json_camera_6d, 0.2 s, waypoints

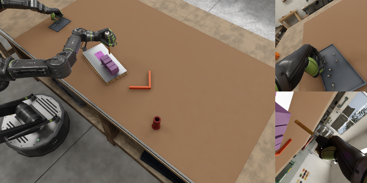R -122 -280 1255, 85 50 -18, 50 -65 57, 0, tips 36 64 103, 20 35 72, 6 34 72, -9 30 68, -20 29 65. L -604 -549 1675, 20 60 77, -59 70 -39, 0, tips 18 -40 105, 19 -53 108, 6 -43 64, -10 -41 58, -21 -41 52. Base. Camera 1863, 0 -54 -84
{"right": {"position": [-0.122, -0.280, 1.255], "rotation": [-0.165, 0.574, 0.802, 0.502, -0.651, 0.569], "gripper": 0.000, "thumb": [0.036, 0.064, 0.103], "index": [0.020, 0.035, 0.072], "middle": [0.006, 0.034, 0.072], "ring": [-0.009, 0.030, 0.068], "little": [-0.020, 0.029, 0.065]}, "left": {"position": [-0.604, -0.549, 1.675], "rotation": [0.780, 0.381, -0.497, -0.594, 0.702, -0.394], "gripper": 0.000, "thumb": [0.018, -0.040, 0.105], "index": [0.019, -0.053, 0.108], "middle": [0.006, -0.043, 0.064], "ring": [-0.010, -0.041, 0.058], "little": [-0.021, -0.041, 0.052]}, "base": [0.000, 0.000, 0.000]}

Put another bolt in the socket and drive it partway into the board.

{"right": {"position": [-0.137, -0.293, 1.260], "rotation": [-0.223, 0.517, 0.826, 0.479, -0.681, 0.555], "gripper": 0.000, "thumb": [0.034, 0.074, 0.096], "index": [0.021, 0.043, 0.055], "middle": [0.006, 0.041, 0.054], "ring": [-0.010, 0.040, 0.050], "little": [-0.021, 0.039, 0.048]}, "left": {"position": [-0.601, -0.551, 1.665], "rotation": [0.777, 0.375, -0.505, -0.597, 0.692, -0.406], "gripper": 0.000, "thumb": [0.018, -0.044, 0.103], "index": [0.020, -0.049, 0.105], "middle": [0.006, -0.044, 0.063], "ring": [-0.010, -0.041, 0.057], "little": [-0.021, -0.041, 0.051]}, "base": [0.000, 0.000, 0.000]}
